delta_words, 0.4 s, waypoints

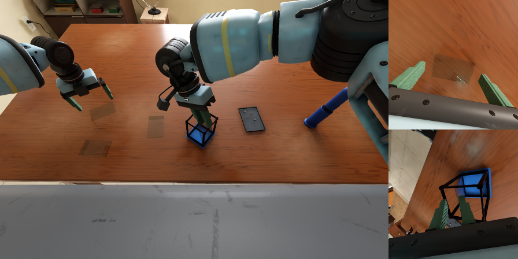R 33 412 266, 38 88 -28, -70 47 54, 24. L -391 472 399, 0 100 0, 87 0 49, 110. Base. Head 0 60. Camera 1281, 0 87 50, 100 0 0

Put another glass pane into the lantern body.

R right 17 up 5 near 12 tipnear 2 tipright 2 B500500500 E499499
